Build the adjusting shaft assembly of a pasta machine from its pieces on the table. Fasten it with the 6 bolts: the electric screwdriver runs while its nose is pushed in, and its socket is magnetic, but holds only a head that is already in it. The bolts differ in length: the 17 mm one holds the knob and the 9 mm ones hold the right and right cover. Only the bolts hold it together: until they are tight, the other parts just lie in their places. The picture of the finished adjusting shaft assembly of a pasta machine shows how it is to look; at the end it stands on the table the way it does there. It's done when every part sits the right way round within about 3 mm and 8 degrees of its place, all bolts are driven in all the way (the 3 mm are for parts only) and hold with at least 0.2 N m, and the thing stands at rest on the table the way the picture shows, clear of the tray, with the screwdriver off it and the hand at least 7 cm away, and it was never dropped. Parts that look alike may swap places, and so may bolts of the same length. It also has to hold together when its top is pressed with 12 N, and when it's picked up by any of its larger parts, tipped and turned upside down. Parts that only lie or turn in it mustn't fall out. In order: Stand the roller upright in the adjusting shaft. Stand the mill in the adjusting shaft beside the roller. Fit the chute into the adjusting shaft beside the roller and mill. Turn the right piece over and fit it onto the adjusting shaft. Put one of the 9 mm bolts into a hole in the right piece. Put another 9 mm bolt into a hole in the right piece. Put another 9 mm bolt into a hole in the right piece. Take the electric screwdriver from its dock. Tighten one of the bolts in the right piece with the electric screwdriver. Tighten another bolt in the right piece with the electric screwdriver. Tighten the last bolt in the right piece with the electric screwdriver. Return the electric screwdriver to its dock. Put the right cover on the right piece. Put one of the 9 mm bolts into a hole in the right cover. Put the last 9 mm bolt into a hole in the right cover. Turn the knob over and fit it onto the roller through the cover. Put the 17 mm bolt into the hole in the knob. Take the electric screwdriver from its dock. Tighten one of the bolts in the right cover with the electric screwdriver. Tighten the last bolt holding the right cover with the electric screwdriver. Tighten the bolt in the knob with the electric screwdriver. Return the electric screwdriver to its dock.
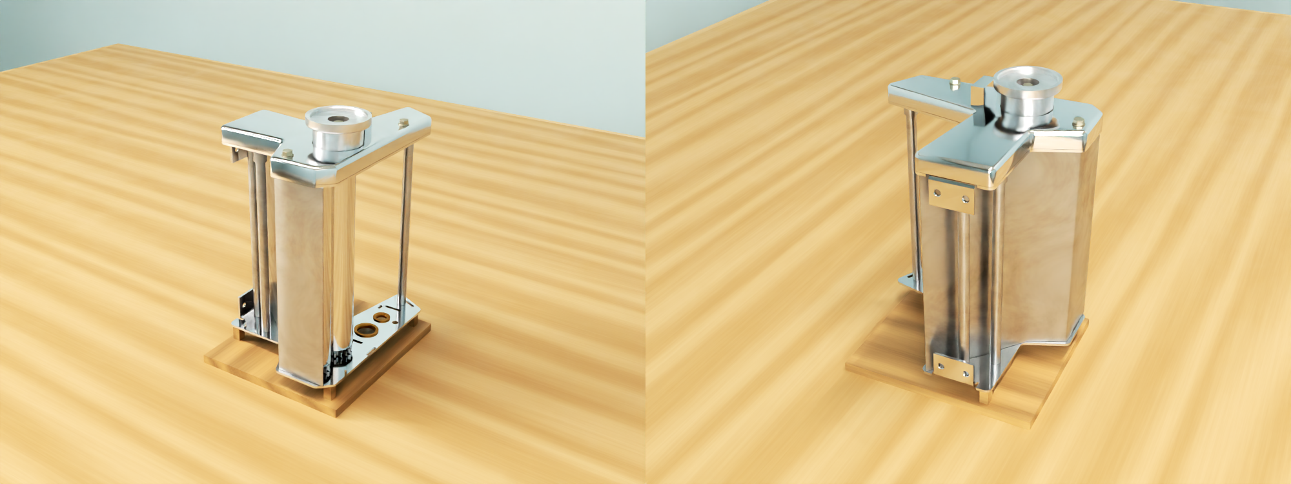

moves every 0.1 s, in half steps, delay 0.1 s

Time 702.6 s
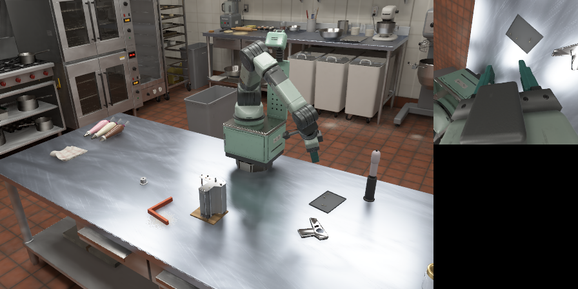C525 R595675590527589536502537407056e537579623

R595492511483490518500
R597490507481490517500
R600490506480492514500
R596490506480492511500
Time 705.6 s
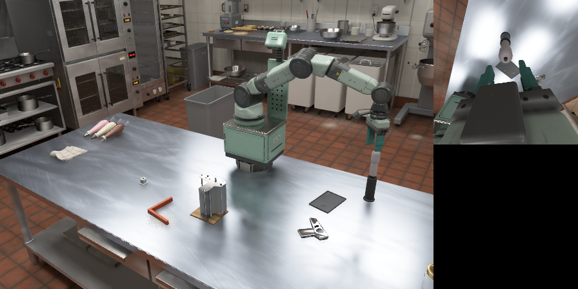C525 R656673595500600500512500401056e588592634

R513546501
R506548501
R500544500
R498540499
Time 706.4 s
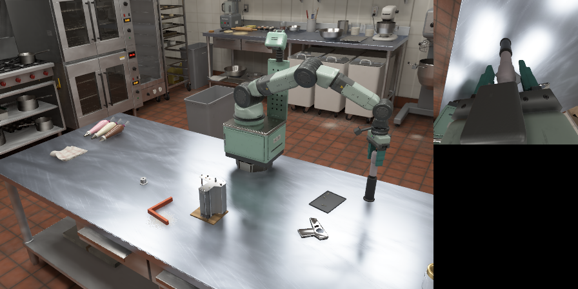C525 R658689595500600500512500401056e592600632

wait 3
R500500500500500500460
R500500500500500500460
R500500500500500500460
R500500500500500500460
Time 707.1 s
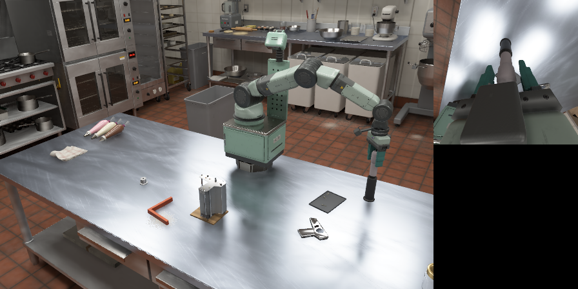C525 R658690595500600500512500401052e592600632

R501500498500500500463
R500500500
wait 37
R500498500
R500496500
R500488500
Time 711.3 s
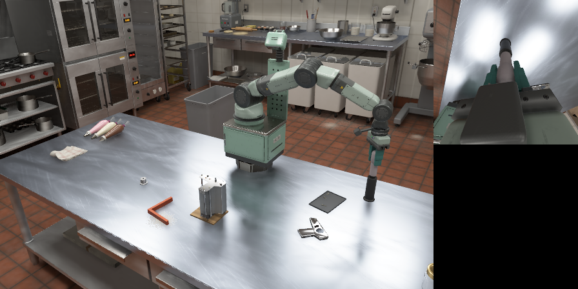C525 R658690595500600500512500401035e592600632

R502476501
R503460499
R500440500
R500422500
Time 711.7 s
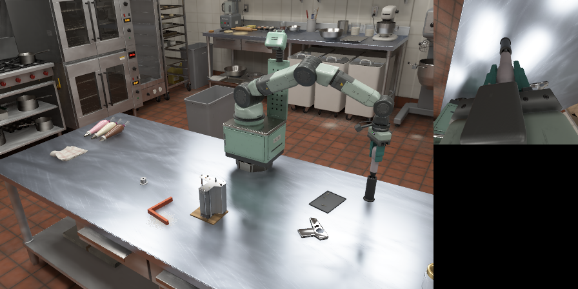C525 R659683595500600500512500401035e592599632

R501406498
R503400499
R502400501
R500406500
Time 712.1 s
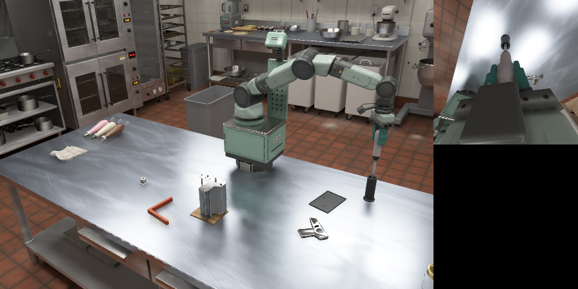C525 R659663595500600500512500401035e590592635

R496418500
R487432499
R466450499
R443466499
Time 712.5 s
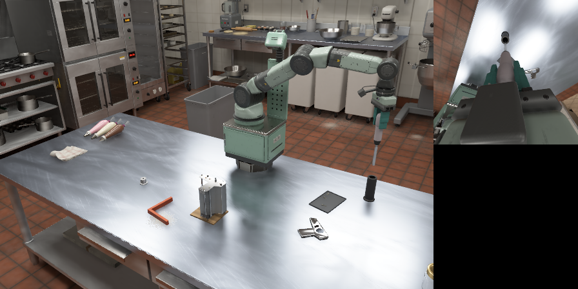C525 R657647594500600500512500401035e588588638

R420480498
R403490500
R398494501e426436525
R392496500
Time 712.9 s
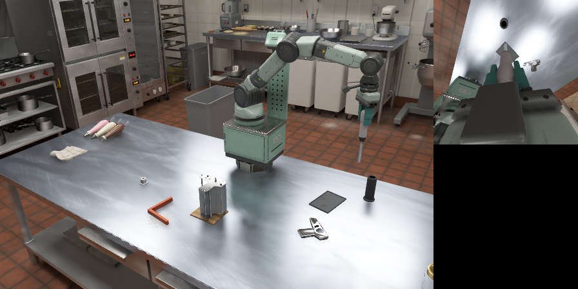C525 R638643594501600500512500401035e574575640

R393498501
R392496500
R394496499
R393498498
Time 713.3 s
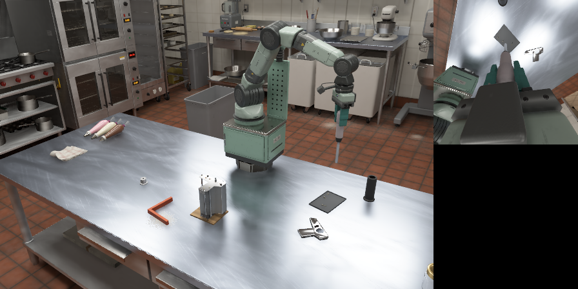C525 R615643594501600500512500401035e558563647

R393500498
R393500498
R393498498
R396496496
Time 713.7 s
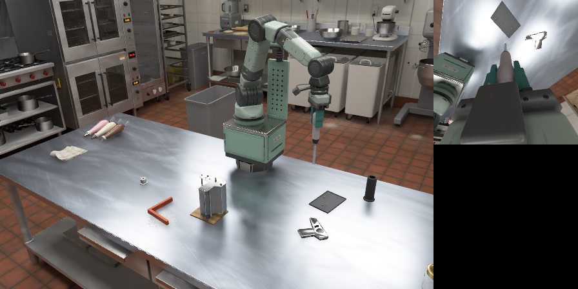C525 R591644594501600500512500401035e546557654

R395496491
R393498485
R393498482
R395498482
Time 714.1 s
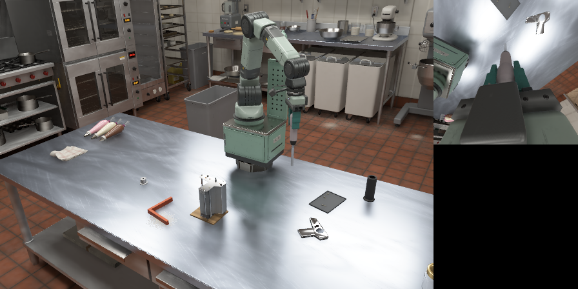C525 R568643591500600500512500401035e539554660

R397498483
R396498484
R394498488
R396498493
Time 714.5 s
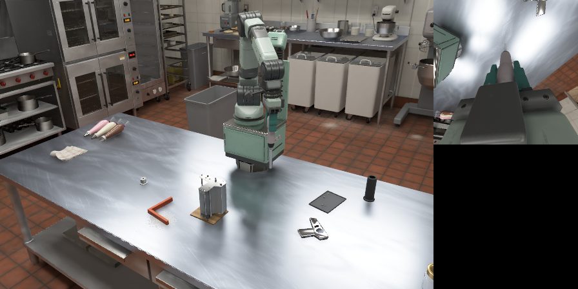C525 R545643587500600500512500401035e533553662

R394498499
R396498505
R395500511
R393500515
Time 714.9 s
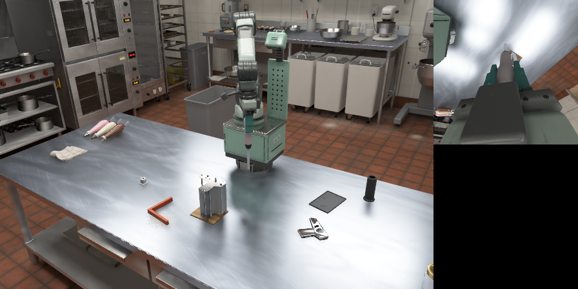C525 R522643588500600500512500401035e528553663

R395498518
R398498522
R396498521
R400500514
